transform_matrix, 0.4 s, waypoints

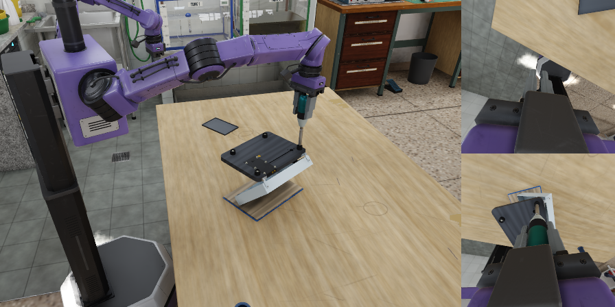R 612 -428 307, -9 -1 -100, 17 -98 0, 35. L 400 300 263, 0 0 -100, 0 -100 0, 10. Base. Camera -98 -1206 827, 42 73 -55, 86 -51 -1
right matrix: 0.981 0.174 -0.087 0.612 0.174 -0.985 -0.013 -0.428 -0.088 -0.002 -0.996 0.307; gripper: 0.035
left matrix: 1.000 0.001 -0.001 0.400 0.001 -1.000 -0.003 0.300 -0.001 0.003 -1.000 0.263; gripper: 0.010
base: 0.000 0.000 0.000

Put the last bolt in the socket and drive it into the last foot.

right matrix: 0.981 0.174 -0.086 0.611 0.173 -0.985 -0.013 -0.427 -0.087 -0.002 -0.996 0.303; gripper: 0.001
left matrix: 1.000 0.001 0.000 0.400 0.001 -1.000 -0.003 0.300 0.000 0.003 -1.000 0.263
